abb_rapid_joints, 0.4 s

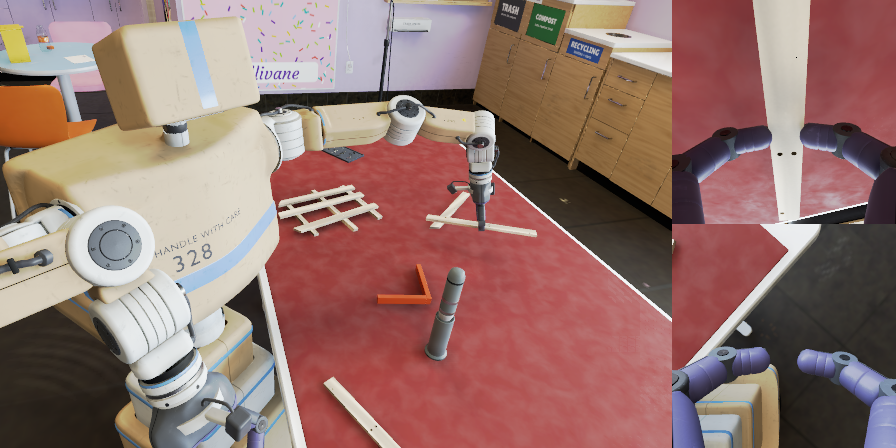R joints 131 49 -100 131 -85 7 -95, 398 -289 235, 43 -1 -91, -6 -100 -2, 18, tips 0 -18 130, 0 17 131. L joints 102 55 -126 31 -64 27 3, 434 683 71, 22 8 -97, -34 94 0, 18, tips 0 19 131, 0 -16 131. Torso joints 416. Base. Camera 590 -457 758, -40 73 -56, 85 52 6
T_ROB_R: MoveAbsJ [131.1,48.8,-99.8,131.0,-84.7,6.5,-94.8], vmax, fine, tool0;
T_ROB_R: g_MoveTo 18.2;
T_ROB_R: Set_thumb [0.0,-17.8,129.9];
T_ROB_R: Set_index [0.0,17.0,130.5];
T_ROB_L: MoveAbsJ [102.1,55.3,-125.8,30.6,-64.3,26.6,2.9], vmax, fine, tool0;
T_ROB_L: g_MoveTo 18.3;
T_ROB_L: Set_thumb [0.0,19.0,130.5];
T_ROB_L: Set_index [0.0,-15.9,130.6];
Set_torso [415.9];
Set_base [0.0,0.0,0.0];

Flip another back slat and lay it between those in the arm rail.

T_ROB_R: MoveAbsJ [131.0,48.6,-99.7,130.9,-84.7,6.5,-94.6], vmax, fine, tool0;
T_ROB_R: g_MoveTo 18.1;
T_ROB_R: Set_thumb [0.0,-17.3,129.6];
T_ROB_R: Set_index [0.0,17.7,130.5];
T_ROB_L: MoveAbsJ [101.8,55.1,-126.0,30.1,-64.1,27.1,2.9], vmax, fine, tool0;
T_ROB_L: g_MoveTo 3.6;
T_ROB_L: Set_thumb [0.0,10.1,125.5];
T_ROB_L: Set_index [0.0,-2.9,123.7];
Set_base [-22.7,19.0,3.0];
